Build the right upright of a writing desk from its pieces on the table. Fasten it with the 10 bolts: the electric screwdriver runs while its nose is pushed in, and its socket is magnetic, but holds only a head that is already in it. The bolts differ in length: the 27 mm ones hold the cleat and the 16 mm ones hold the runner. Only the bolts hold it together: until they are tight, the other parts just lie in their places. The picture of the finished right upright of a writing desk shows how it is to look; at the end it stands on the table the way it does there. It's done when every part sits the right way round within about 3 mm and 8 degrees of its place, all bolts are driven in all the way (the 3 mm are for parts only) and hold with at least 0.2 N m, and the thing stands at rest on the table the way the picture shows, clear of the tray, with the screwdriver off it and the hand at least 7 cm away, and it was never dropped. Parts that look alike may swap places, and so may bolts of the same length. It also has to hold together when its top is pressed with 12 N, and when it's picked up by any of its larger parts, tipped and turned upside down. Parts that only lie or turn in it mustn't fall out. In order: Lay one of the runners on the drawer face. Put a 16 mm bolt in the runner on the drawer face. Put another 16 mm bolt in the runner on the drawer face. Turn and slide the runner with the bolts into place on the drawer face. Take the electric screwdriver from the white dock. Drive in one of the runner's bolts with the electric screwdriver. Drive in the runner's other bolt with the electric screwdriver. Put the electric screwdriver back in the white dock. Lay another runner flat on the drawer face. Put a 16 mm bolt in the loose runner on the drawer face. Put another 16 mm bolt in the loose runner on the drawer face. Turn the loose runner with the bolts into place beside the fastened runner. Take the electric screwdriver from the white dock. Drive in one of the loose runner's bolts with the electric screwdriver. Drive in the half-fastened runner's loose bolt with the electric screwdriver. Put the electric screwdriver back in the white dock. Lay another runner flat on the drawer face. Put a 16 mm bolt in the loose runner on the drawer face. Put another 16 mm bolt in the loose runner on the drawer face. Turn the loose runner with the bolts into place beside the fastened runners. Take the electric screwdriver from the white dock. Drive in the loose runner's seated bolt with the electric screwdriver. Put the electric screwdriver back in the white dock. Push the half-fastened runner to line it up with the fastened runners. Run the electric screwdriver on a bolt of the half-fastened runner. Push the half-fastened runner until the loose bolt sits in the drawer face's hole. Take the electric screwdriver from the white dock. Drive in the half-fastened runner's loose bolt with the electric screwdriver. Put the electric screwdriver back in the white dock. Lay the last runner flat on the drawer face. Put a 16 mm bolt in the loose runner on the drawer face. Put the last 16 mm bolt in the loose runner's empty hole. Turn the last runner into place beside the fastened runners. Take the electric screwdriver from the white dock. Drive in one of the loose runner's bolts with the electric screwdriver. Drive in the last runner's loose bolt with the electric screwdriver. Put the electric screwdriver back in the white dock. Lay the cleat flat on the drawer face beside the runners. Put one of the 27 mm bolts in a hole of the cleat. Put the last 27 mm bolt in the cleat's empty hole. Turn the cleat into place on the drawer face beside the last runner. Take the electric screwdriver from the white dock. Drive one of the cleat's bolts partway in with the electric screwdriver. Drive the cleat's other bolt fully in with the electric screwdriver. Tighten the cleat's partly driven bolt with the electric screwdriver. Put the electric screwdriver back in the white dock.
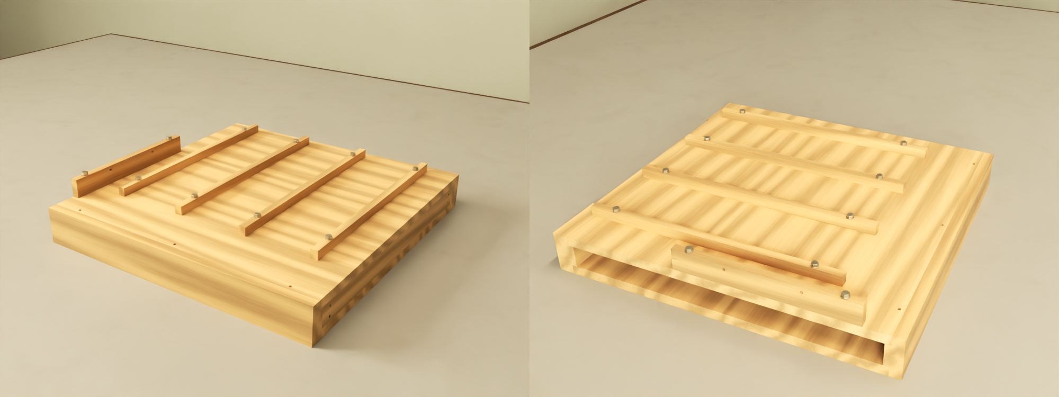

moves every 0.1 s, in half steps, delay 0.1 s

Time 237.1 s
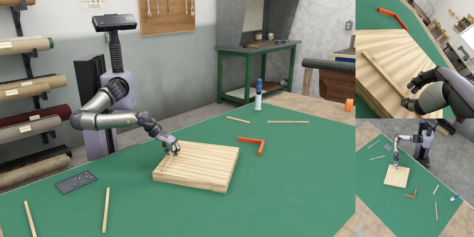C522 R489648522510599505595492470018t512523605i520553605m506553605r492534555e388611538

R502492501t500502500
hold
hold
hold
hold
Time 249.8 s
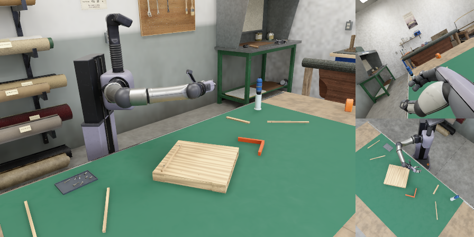C522 R533588594485515598599497515030t512518605i520561605m506561605r492534555e441587538

R568476612536488506500m500506500
R562476603532490506500t500487500i500512500m500512500
R545480579523492506500t500481500i500518500m500518500
R526488549t500478499i500520499m500521500
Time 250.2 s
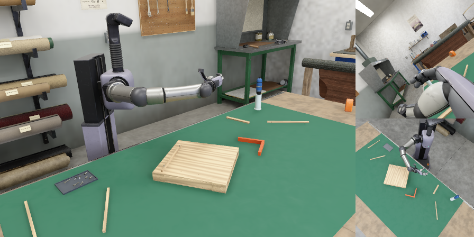C522 R544584611478496597598497522050t512508605i520571606m506571605r492534555e456589547

hold
Ri500507499
hold
hold
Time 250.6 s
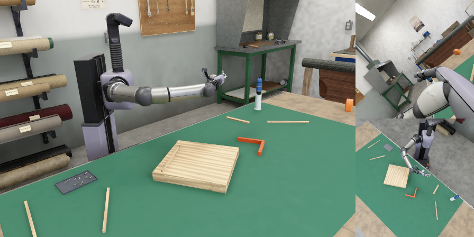C522 R546583615477492597597497523081t512490603i520589604m506589605r492534555e461590551

hold
B501501500
B504504500
B508511500
B514518500
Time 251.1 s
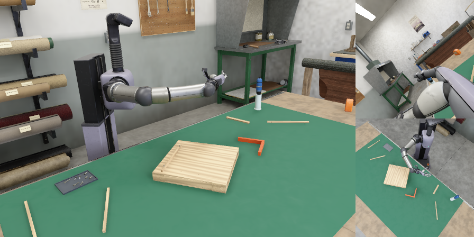C522 R547583615477492597597497523081t512489603i520588605m506589605r492534555e462590551

B520525500
B525531500
B529536500
R501498503 B533541500
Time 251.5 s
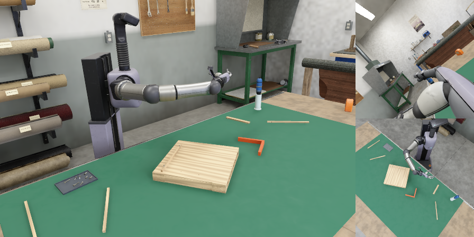C522 R556583625477492597597497523081t512489603i520588605m506589605r492534555e471590561

B536546500
B539549500
B541552500
B543554500
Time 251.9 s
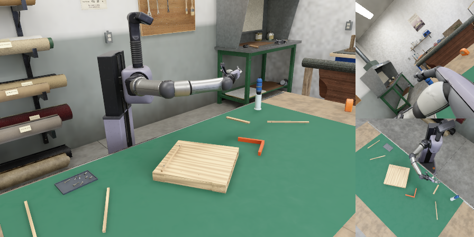C522 R574583642477492597597497523081t512489603i520588605m506589605r492534555e489590578

B544555500
B544554500
B543554500
B541552500
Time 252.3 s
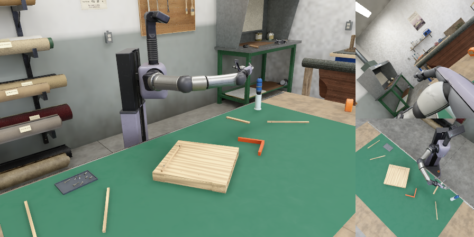C522 R596583663477492597597497523081t512489603i520588605m506589605r492534555e510590599

B539550500
B537546500
B534542500
B529537500
